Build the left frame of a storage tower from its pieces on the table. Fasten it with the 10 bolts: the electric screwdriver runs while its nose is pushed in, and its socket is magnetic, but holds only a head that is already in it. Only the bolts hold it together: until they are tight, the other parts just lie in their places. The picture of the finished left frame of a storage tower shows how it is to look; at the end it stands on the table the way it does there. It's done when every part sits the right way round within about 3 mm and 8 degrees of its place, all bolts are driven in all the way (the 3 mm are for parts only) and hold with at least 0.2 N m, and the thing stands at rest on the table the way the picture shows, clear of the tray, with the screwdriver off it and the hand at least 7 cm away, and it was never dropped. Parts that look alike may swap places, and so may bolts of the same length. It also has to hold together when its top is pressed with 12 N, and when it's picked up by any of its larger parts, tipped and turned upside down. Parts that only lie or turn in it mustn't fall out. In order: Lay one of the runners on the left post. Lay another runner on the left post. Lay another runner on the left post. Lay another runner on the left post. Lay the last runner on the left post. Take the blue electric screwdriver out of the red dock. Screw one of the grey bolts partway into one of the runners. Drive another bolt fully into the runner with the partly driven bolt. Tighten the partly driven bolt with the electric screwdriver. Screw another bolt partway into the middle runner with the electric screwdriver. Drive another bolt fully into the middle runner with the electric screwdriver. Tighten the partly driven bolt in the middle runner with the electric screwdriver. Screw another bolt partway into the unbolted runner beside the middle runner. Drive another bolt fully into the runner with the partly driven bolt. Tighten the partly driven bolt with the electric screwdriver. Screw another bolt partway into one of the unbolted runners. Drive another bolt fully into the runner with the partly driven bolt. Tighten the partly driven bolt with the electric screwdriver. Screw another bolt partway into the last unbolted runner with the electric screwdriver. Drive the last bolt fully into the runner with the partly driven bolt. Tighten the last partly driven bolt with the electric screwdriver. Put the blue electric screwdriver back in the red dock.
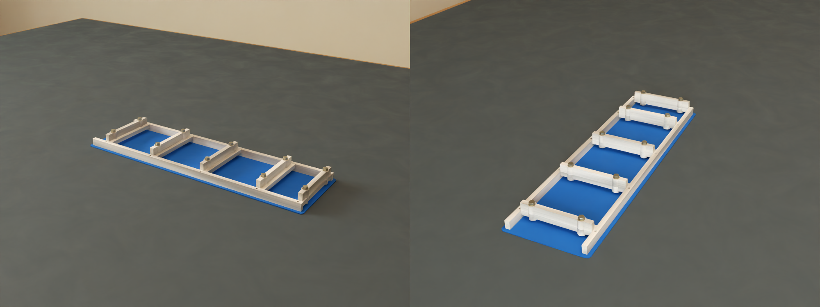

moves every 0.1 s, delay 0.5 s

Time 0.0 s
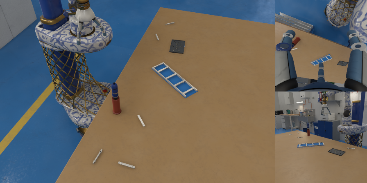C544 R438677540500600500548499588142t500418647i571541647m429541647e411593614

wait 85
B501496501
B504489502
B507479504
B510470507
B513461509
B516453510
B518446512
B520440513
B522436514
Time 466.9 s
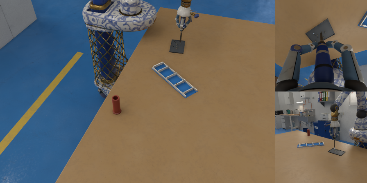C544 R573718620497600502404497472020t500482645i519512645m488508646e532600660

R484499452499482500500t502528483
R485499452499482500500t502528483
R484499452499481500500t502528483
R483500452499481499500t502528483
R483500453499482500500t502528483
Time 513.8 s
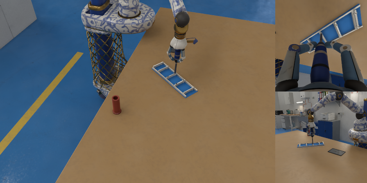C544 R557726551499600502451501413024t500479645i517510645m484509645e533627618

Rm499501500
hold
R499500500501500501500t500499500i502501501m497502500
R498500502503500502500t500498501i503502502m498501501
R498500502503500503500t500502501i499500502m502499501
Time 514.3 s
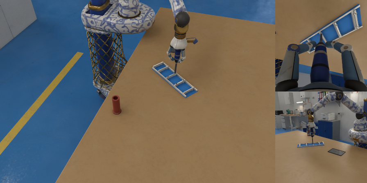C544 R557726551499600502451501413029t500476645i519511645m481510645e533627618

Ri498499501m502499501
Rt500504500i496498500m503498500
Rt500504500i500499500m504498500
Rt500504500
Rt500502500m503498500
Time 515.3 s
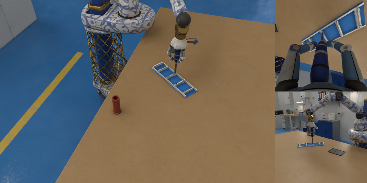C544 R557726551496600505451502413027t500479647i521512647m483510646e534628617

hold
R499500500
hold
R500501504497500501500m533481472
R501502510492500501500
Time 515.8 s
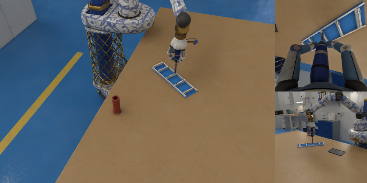C544 R557727551496600505451502413022t500481646i519511646m486508645e534628617

R502503516486500503500
R503503520482500504500
R504504522480500504500
R503505522480500504500
R503506522480500504500
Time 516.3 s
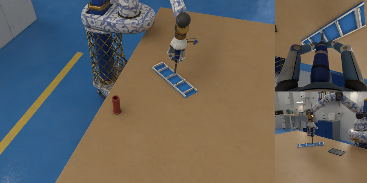C544 R557727552496600503451501413021t500482645i518511645m486508645e534627618

R503506521481500504500
R502503514487501503500i466478473
R501500506m533482472
hold
R500499500500500501500
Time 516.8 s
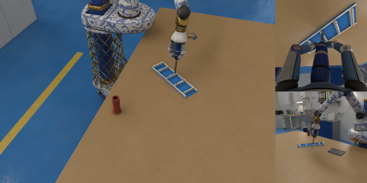C544 R558728560491596473452472417020t500482645i518512645m487508645e541618637

hold
hold
hold
hold
hold
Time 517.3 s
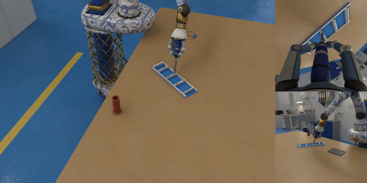C544 R559730566487589456453455424020t500482645i518511645m487508645e549620651

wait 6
R500497500
R500493500e501494502
R500491500i466477473
R500494500
hold
hold
hold
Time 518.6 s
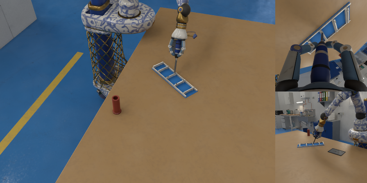C544 R559730566486588456453454424020t500482645i518511645m487508645e549620651

Rm533483473
hold
hold
hold
hold
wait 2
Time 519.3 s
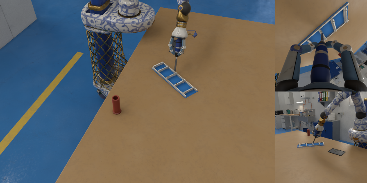C544 R559727566486588456453454424020t500482645i518511645m487508645e549618652

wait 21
R500498502
R502497506
R504495512500499500500
R505492520501496501500
R505490525502492503500
R505491527504487506500
R506492526506481509500
R506493524508476511500
R506494521509473511500
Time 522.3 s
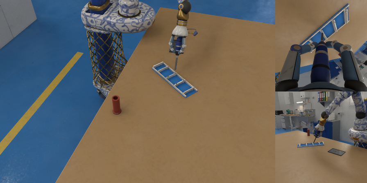C544 R560726569486589455454455423020t500482645i518511645m487508645e549617654

R506496520509471511500
R505497520508470510500
R505497520508470510500
R506497519508471509500
R507497519508471508500
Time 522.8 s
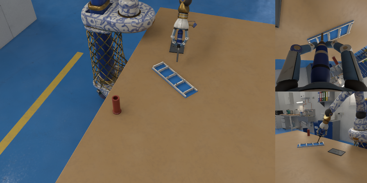C544 R563722582488591460488459410020t500482645i518511645m487508645e544611660

R506497519508470508500
R506497520508470508500
R507497521507469507500
R507497521507469506500
R506497520507469506500
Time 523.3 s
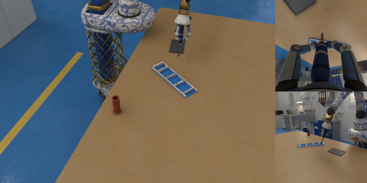C544 R567721593491594468543475413020t500482645i519511645m487508645e536605658

R507497519507470506500
R508498519507469505500
R508499519507469504500
R508499519506469504500
R508499521506469503500
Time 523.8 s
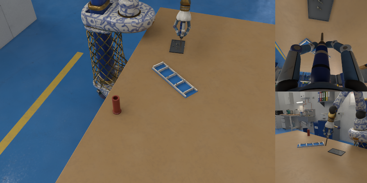C544 R570720603494597477585492448020t500482645i519511645m487508645e530602655

R508499522506468503500
R507499521506468502500
R507499521505469502500
R506501520505472501500
R506504519504475500500
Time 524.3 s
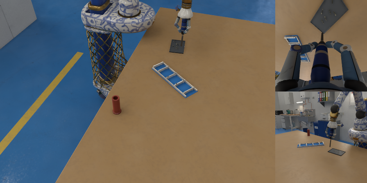C544 R574719612497599485600503495020t500482645i519511645m487508645e527601652

R505509516503482500500
R505512513502488500500
R503514509t499528482
R502513506t499528482m532483474
R500510504500500500500t499528482
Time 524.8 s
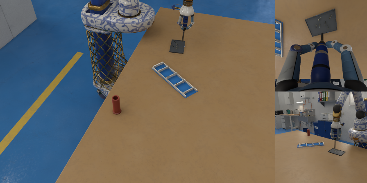C544 R579720624500600494585503553020t500482645i519511645m487508645e525601650

R500506503
hold
hold
R500499500
hold
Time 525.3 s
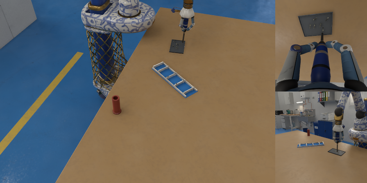C544 R581726629501600496576502565020t500482645i518511645m487508645e529603649

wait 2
Rt499528482
Rt499528482
Rt499528482
Rt499528482
Rt499528482
Rt499528482
Rt499528482
Rt499528482
Rt499528482
Rt499528482
Rt499528482
Rt499528482
Rt499528482m532482474
Rt499528482
Rt499528482
Rt499528482
Rt499528482
Rt499528482
Rt499528482
Rt499528482
Rt499528482
Rt499528482
Rt499528482
Rt499528482
R498496500t499528482
R497493499500502500500t499528482
R494490497500506500500t499528482
R491490494501512500500t499528482
R488491493501519500500t499528482
R487494492500525500500t499528482
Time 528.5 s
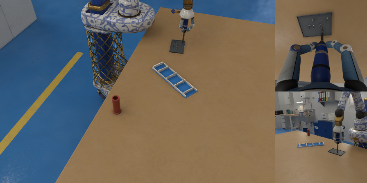C544 R581728630501600496576502565020t500482645i518511645m487508645e530604648

R486496493500529500500t499528482
R486498493500531500500t499528482
R486499493500531500500t499528482
R486500493500531501500t499528482
R487499493500530501500t499528482
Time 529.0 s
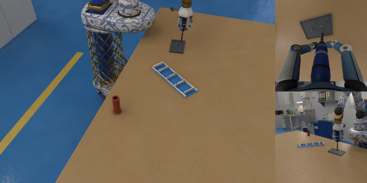C544 R577724628500600497585502552020t500482645i518511645m487508645e526601650

R487500494500528500500t499528482
R489502495500524500500t499528482
R491505496500518500500t499528482
R494507497499511501500t499528482
R496508499499505500500t499528482
